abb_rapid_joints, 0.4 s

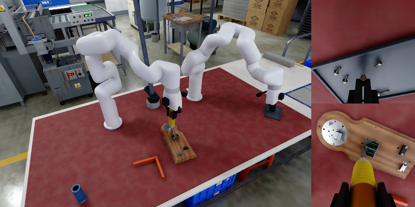R joints 30 -7 13 127 1 59 117, 374 -40 208, 0 -1 -100, 96 27 0, 34. L joints -7 28 -33 122 44 28 123, 474 670 43, 22 6 -97, -28 96 0, 2. Camera 1057 -404 858, -74 30 -60, 41 91 -6
T_ROB_R: MoveAbsJ [30.1,-6.6,12.5,127.4,0.8,59.4,116.5], vmax, fine, tool0;
T_ROB_R: g_MoveTo 33.6;
T_ROB_L: MoveAbsJ [-7.1,27.9,-32.9,121.8,43.6,28.5,123.1], vmax, fine, tool0;
T_ROB_L: g_MoveTo 1.9;

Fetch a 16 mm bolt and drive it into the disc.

T_ROB_R: MoveAbsJ [30.1,-6.6,12.5,127.4,0.9,59.4,116.4], vmax, fine, tool0;
T_ROB_R: g_MoveTo 20.7;
T_ROB_L: MoveAbsJ [-6.3,27.1,-33.8,122.0,42.5,29.2,124.1], vmax, fine, tool0;
T_ROB_L: g_MoveTo 0.0;
